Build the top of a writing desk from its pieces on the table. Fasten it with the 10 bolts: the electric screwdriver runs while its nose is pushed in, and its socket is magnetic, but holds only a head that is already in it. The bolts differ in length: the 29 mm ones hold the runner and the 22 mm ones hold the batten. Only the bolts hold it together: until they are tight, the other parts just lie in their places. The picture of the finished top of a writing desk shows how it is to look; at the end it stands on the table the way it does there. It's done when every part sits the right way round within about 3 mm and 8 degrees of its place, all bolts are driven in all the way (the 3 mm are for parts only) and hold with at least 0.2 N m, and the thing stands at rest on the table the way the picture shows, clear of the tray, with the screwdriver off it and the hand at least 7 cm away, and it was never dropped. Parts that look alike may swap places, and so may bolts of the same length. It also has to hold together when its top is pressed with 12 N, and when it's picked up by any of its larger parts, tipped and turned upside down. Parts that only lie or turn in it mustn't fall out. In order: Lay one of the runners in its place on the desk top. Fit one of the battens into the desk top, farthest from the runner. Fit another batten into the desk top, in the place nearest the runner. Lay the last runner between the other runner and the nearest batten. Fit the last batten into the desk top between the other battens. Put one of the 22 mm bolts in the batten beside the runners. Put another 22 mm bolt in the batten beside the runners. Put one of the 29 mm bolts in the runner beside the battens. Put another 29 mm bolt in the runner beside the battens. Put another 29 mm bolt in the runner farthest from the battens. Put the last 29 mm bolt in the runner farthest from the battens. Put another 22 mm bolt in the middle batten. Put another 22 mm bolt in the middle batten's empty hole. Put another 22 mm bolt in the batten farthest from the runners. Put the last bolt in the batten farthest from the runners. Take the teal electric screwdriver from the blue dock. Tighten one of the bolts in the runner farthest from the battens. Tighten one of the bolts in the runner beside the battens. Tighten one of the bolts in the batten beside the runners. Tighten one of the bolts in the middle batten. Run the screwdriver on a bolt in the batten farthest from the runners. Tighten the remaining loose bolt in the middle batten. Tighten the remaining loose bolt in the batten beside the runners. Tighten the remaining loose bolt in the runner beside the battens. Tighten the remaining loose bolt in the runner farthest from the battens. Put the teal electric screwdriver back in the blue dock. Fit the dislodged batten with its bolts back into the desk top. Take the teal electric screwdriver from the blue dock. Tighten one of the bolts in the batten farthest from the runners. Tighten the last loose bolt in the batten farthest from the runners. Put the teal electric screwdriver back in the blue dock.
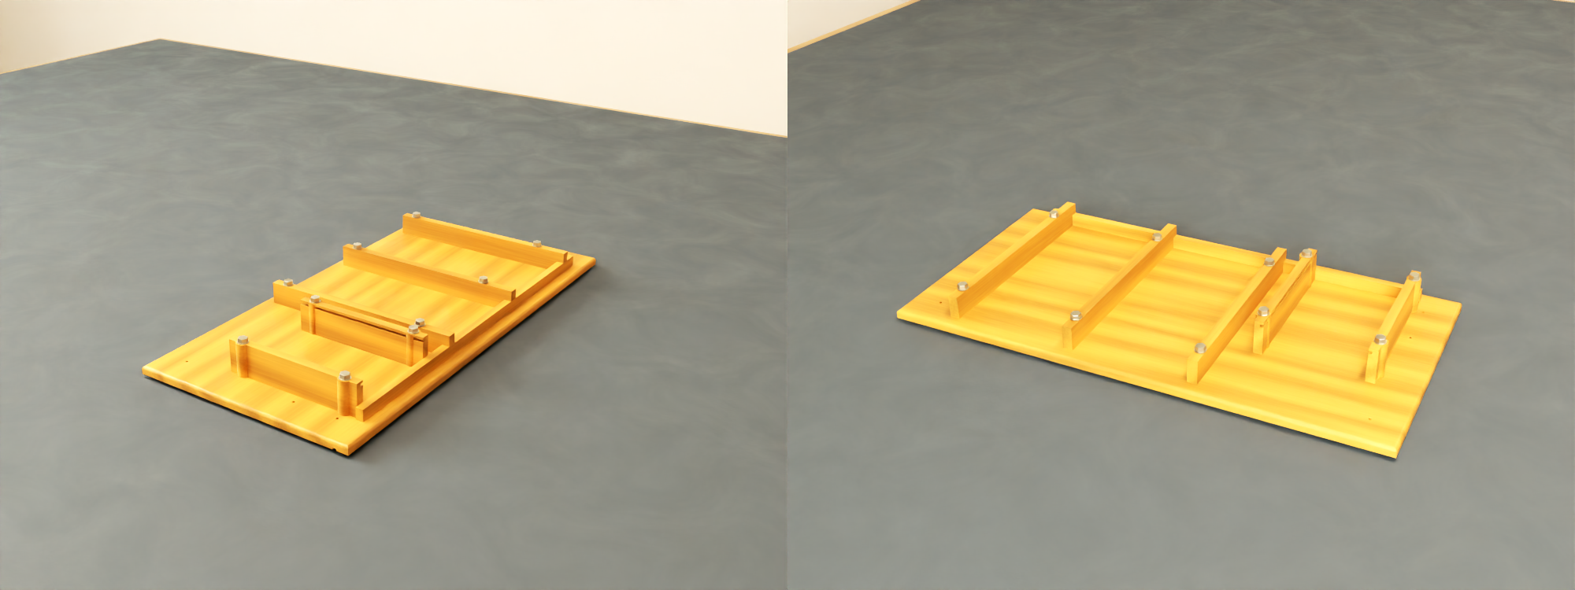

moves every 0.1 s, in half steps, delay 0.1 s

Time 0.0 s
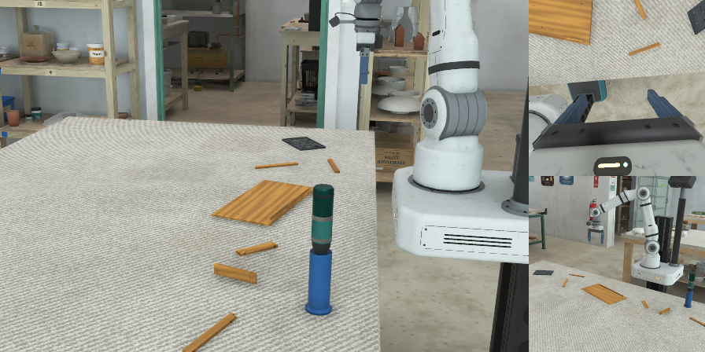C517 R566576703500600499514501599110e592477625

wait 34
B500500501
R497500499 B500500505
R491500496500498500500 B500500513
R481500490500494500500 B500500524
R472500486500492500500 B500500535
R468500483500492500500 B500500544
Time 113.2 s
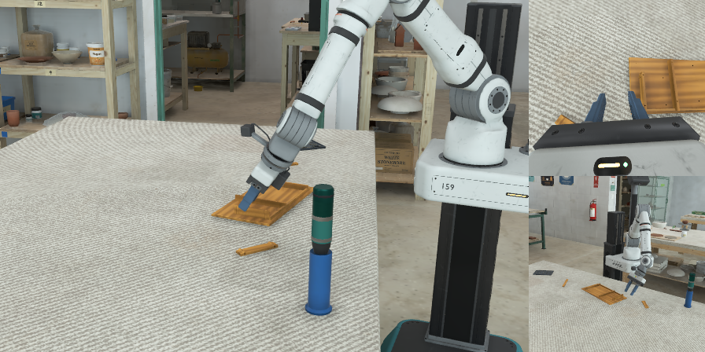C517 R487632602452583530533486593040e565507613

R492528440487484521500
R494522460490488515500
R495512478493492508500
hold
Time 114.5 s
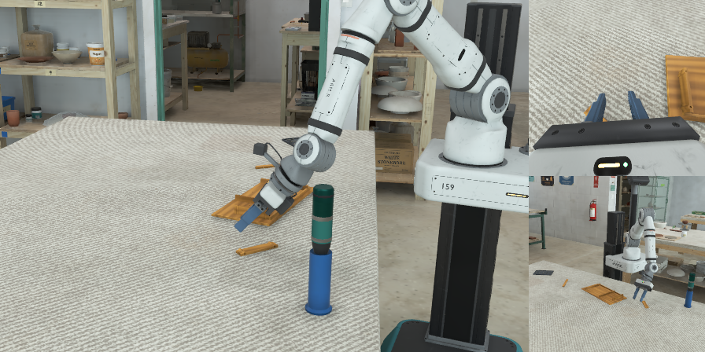C517 R485638588435575514522500598040e563512606

R500500500
hold
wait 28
R500500500501504502500
R499498503501512502500
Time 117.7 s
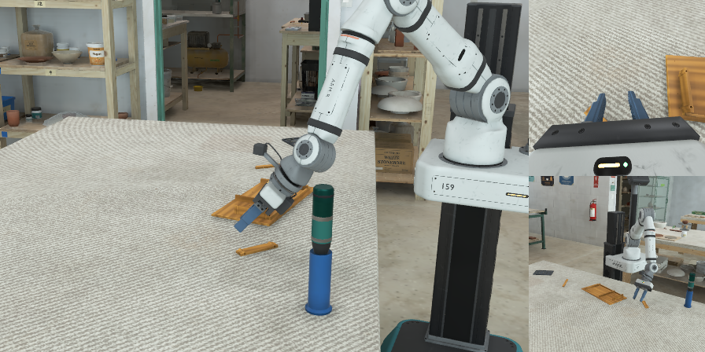C517 R485638588435574515523500597040e563512606

R499496503500524500500
R500494504500538500500
R502494508500550500500
R505494509500562500500
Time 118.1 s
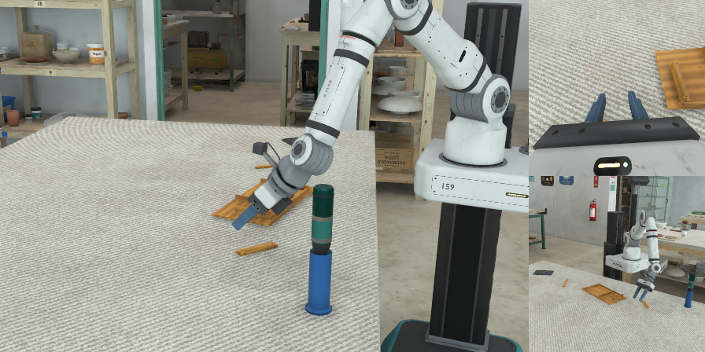C517 R485637589439574528542500591040e564514603

R507492508500568500500
R510494506500570500500
R510498506500572500500
R511502503500572500500
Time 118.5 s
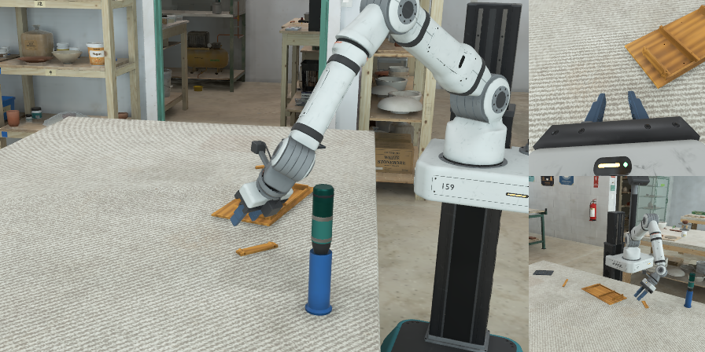C517 R486635592464574556584501554040e560523597

R511506503499570498500
R512506500500570500500
R510508501500568500500
R509510500500560500500
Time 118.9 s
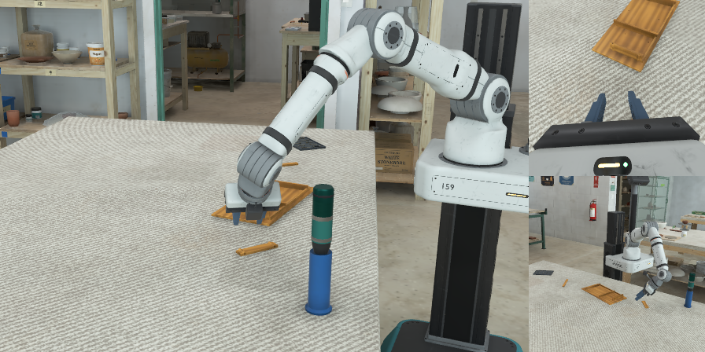C517 R489637593492575566599500511040e555533596

R508508498500546500500
R506506499502532499500
R503504498502520499500
R500502500
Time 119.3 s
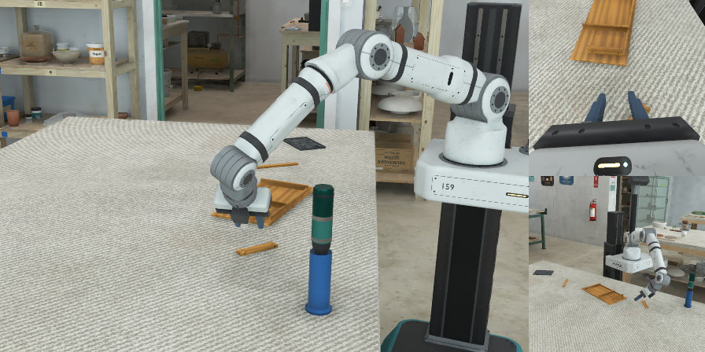C517 R491638593513574566598500480040e550544596

hold
hold
hold
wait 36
R500498500497498499496
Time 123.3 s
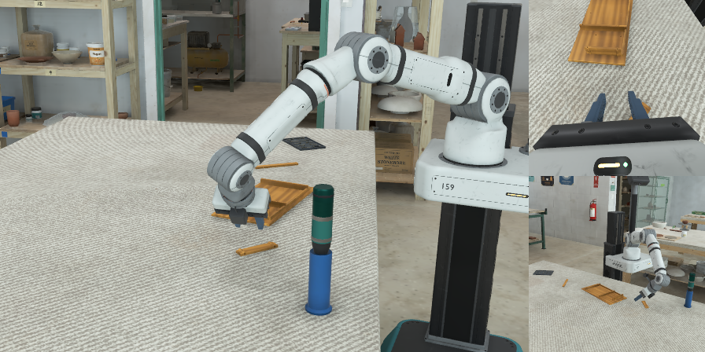C517 R490638593514574566598500478040e549545597

R500498500496492497500
R501498497497482495500
R502500495494470490500
R501500493490460485500
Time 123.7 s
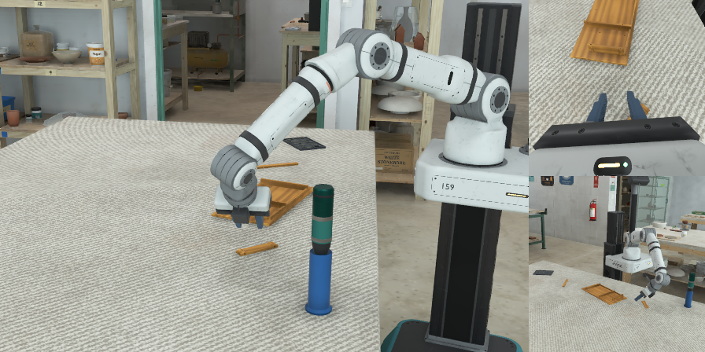C517 R490638592509576565599495491036e551542596

R500498491486450483500
R499498489485442481500
R500498488485440481500
R500498488487440480500
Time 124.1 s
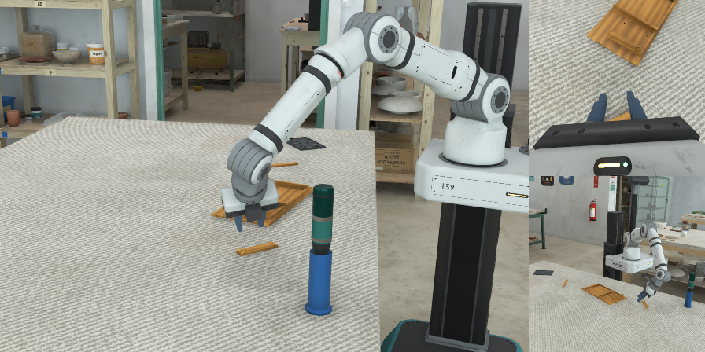C517 R490639589497581559595484526036e553535597

R501498490487440480500
R500498488484440479500
R500498488484440479500
R502500487485440481500
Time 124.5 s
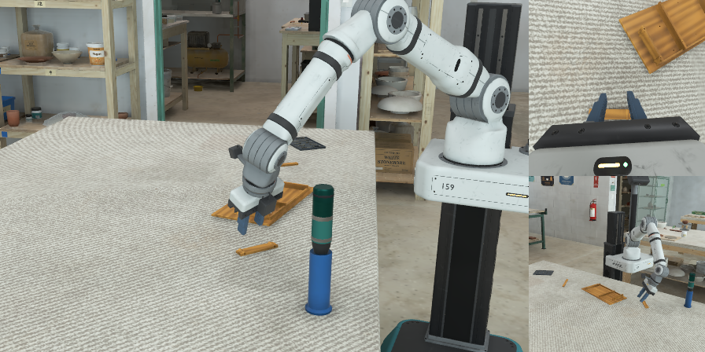C517 R490639586485589544567476571036e558524600

R504504486487442480500
R504504486486442478500
R506506485486440478500
R507506487485440481500
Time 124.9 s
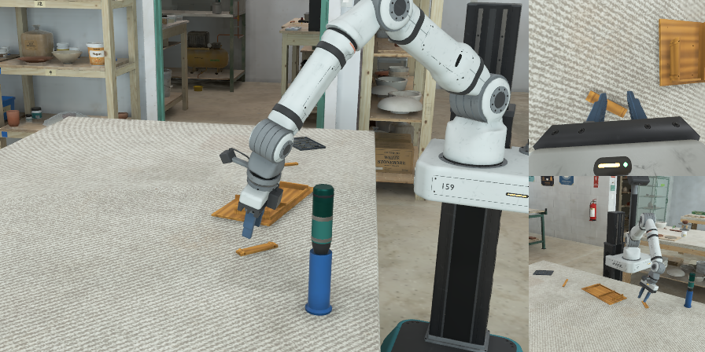C517 R492640582484595527526477594036e559518604

R507508487485440481500
R508508489486440478500
R509506488486438478500
R509506488485442481500
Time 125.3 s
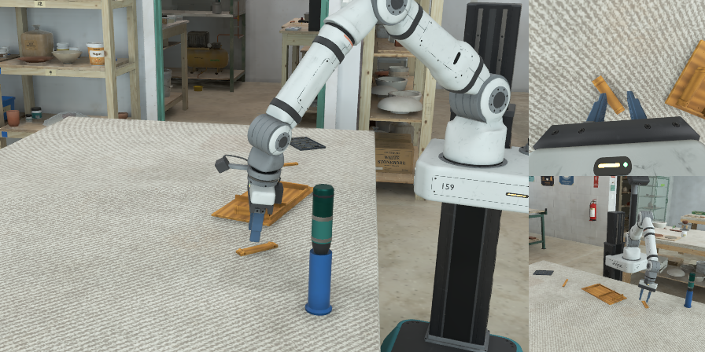C517 R494641579489599513486486598036e559517607

R509506491486448483500
R507506492490456485500
R506504494493468488500
R504502495496480493500
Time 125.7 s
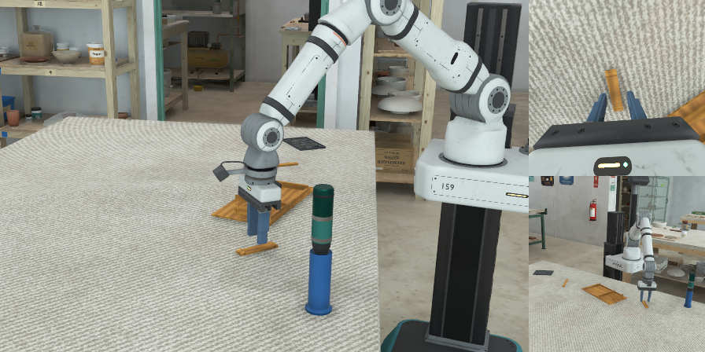C517 R497642577498600501451498587036e557517610

hold
hold
hold
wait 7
R500504500
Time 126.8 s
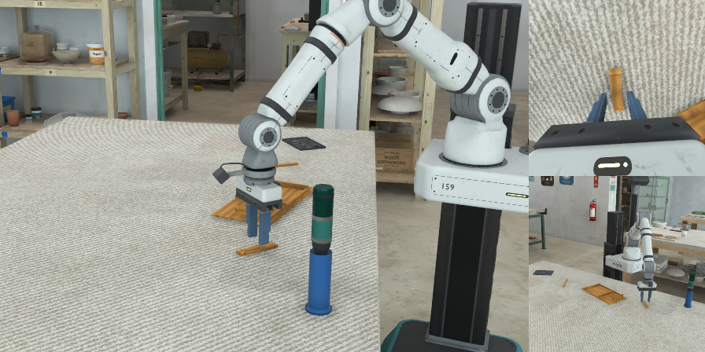C517 R497643577500600500446500584036e556518610

R500508500
R497514499
R496520497
R497522499
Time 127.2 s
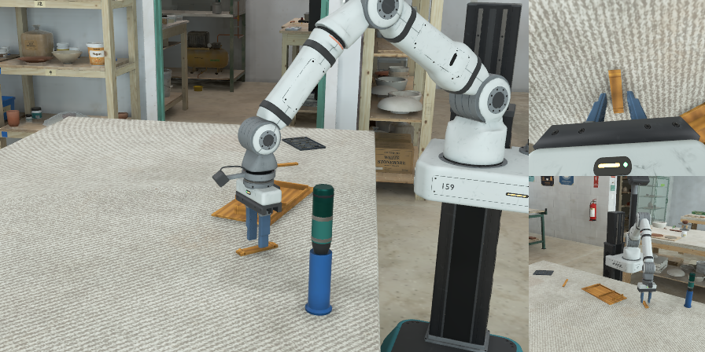C517 R497645577500600500446500584036e555519610

R498516501
R498510501
R500506500
hold
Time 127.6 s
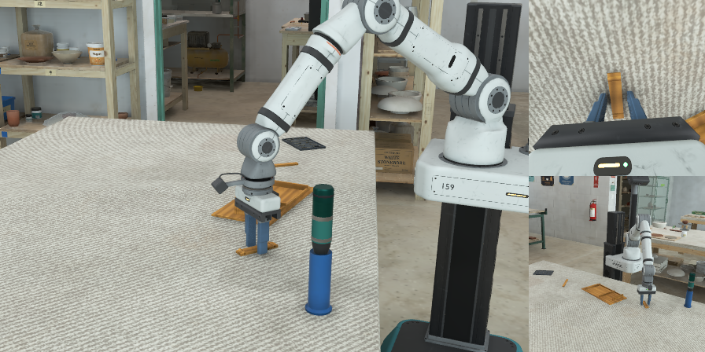C517 R496648577500600500446500584036e554522609

hold
R500500500499500498482
R500500500
R500500500500500500500
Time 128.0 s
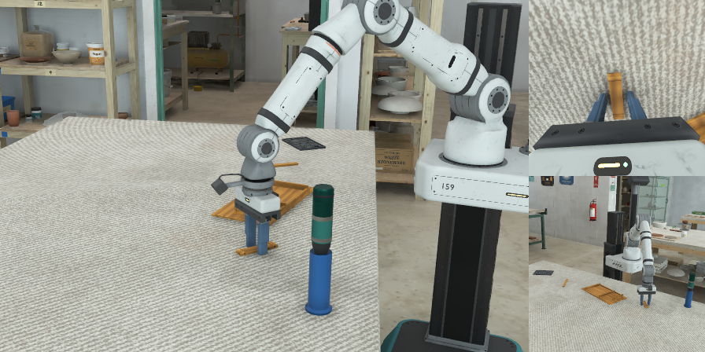C517 R496648577501600500446501584030e554522609

hold
hold
hold
R500498500500500500497
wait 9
R500498500
R500492500
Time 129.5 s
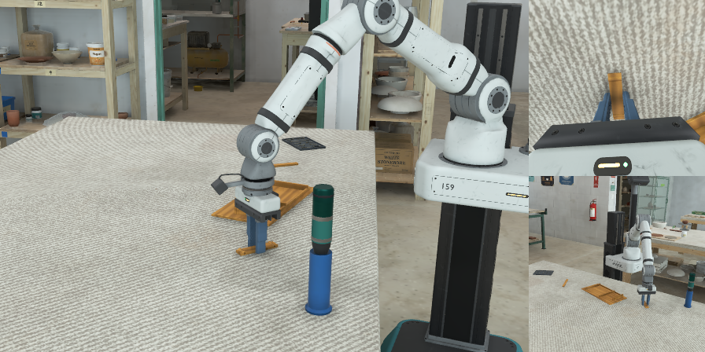C517 R497648577501600500446500584021e554522609

R499484503500502500500
R502476508500508500500
R505468518503516498500
R509460532504528495500
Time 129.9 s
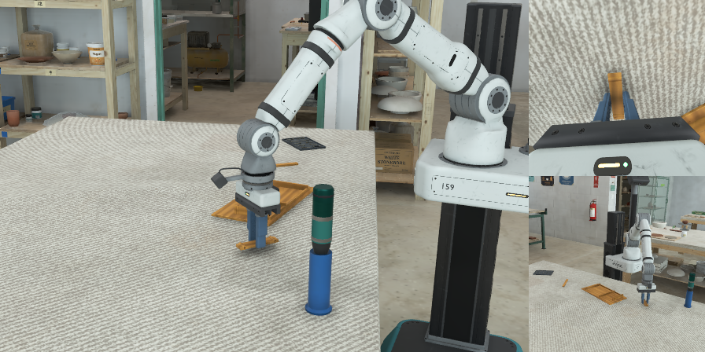C517 R497644578501600500450500586021e555520610

R512458546508542493500
R514456558510554492500
R515460565510560490500
R518466570510564490500
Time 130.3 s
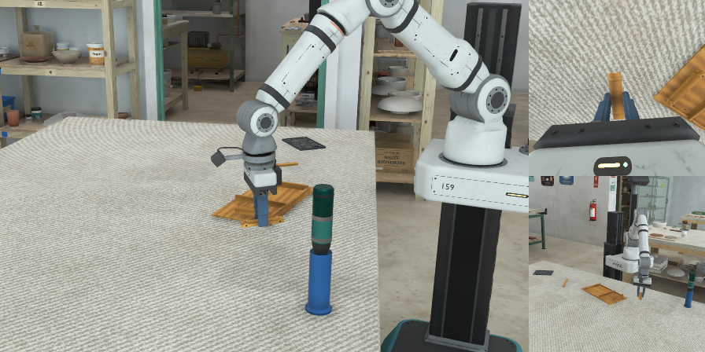C517 R499635588506600505481497598021e557513615

R519474572510566490500
R521480571510564490500
R520486569510564490500
R522494568513564490500
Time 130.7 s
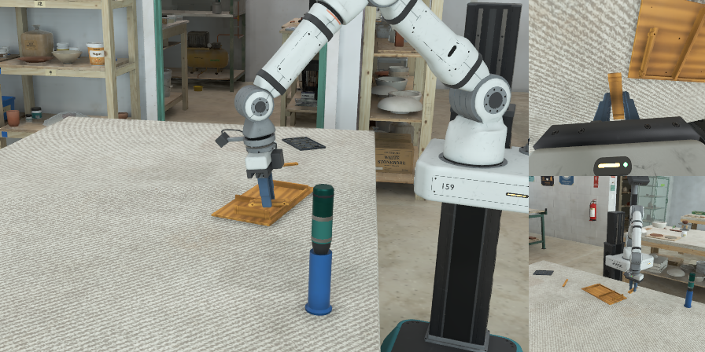C517 R503630605518598506533488594021e558508625

R522498568513564490500
R520500569510564490500
R519500572510566490500
R519500572510566490500
